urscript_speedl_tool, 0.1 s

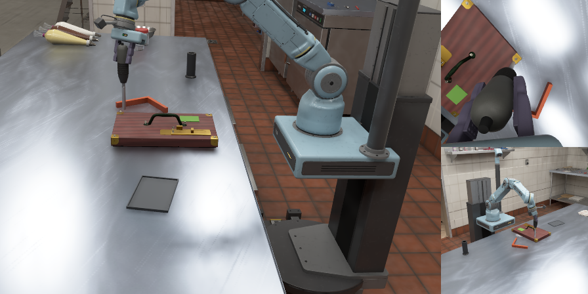R -291 377 1388, -14 94 -32, -91 0 41, 34. Base. Camera 586, 3 43 90, 100 -7 0

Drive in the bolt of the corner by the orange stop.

speedl(in_tool([0.014, -0.016, 0.005, -0.12, -0.06, -0.04]), a=5)
rq_move(255)
set_base([0.000, 0.000, 0.00])
